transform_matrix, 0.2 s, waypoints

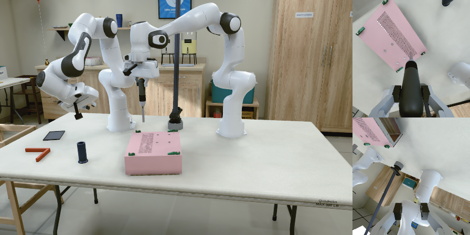R 452 -353 257, -68 42 -60, -14 -88 -46, 30. L 427 -87 370, 2 -1 -100, -44 -90 0, 32. Camera 1748 317 617, -94 -17 -29, -17 99 -1
right matrix: 0.717 -0.142 -0.682 0.452 0.226 -0.879 0.420 -0.353 -0.660 -0.455 -0.598 0.257; gripper: 0.030
left matrix: 0.897 -0.441 0.018 0.427 -0.441 -0.898 -0.006 -0.087 0.019 -0.002 -1.000 0.370; gripper: 0.032

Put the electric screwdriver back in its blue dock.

right matrix: 0.755 -0.005 -0.655 0.464 0.440 -0.738 0.512 -0.324 -0.486 -0.675 -0.555 0.267; gripper: 0.038
left matrix: 0.728 -0.686 0.015 0.447 -0.686 -0.728 -0.012 -0.067 0.019 -0.002 -1.000 0.385; gripper: 0.000
